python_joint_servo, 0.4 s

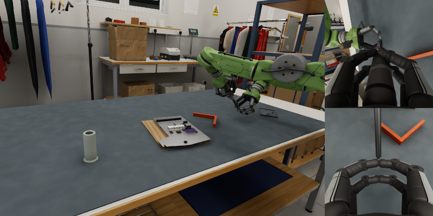R joints -10 3 63 24 74 -100 37, 554 62 57, -1 70 -72, 100 1 0, 0, tips 19 -6 131, 18 7 130, -18 6 130, -18 -6 130. L joints 19 2 85 10 98 -135 -47, 554 173 177, 6 -74 -67, -1 67 -74, 0, tips 22 5 142, 18 -10 144, -18 -9 143, -18 17 145. Torso joints 655. Base. Camera -129 990 404, 81 -50 -31, -51 -86 6
right.servo_j([-0.177, 0.052, 1.095, 0.417, 1.300, -1.750, 0.653])
right.gripper.move(0.000)
right.move_thumb(0.019, -0.006, 0.131)
right.move_index(0.018, 0.007, 0.130)
right.move_middle(-0.018, 0.006, 0.130)
right.move_ring(-0.018, -0.006, 0.130)
left.servo_j([0.340, 0.041, 1.489, 0.176, 1.718, -2.348, -0.815])
left.gripper.move(0.000)
left.move_thumb(0.022, 0.005, 0.142)
left.move_index(0.018, -0.010, 0.144)
left.move_middle(-0.018, -0.009, 0.143)
left.move_ring(-0.018, 0.017, 0.145)
torso.move(0.655)
base.move(0.000, 0.000, 0.000)

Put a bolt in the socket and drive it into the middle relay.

right.servo_j([-0.185, 0.052, 1.103, 0.418, 1.298, -1.750, 0.665])
right.move_thumb(0.019, 0.007, 0.122)
right.move_index(0.014, -0.011, 0.117)
right.move_middle(-0.018, -0.012, 0.117)
right.move_ring(-0.018, 0.012, 0.117)
left.servo_j([0.338, 0.038, 1.492, 0.178, 1.716, -2.347, -0.815])
left.move_thumb(0.018, -0.003, 0.137)
left.move_index(0.018, 0.012, 0.131)
left.move_middle(-0.018, 0.012, 0.131)
left.move_ring(-0.018, -0.011, 0.131)
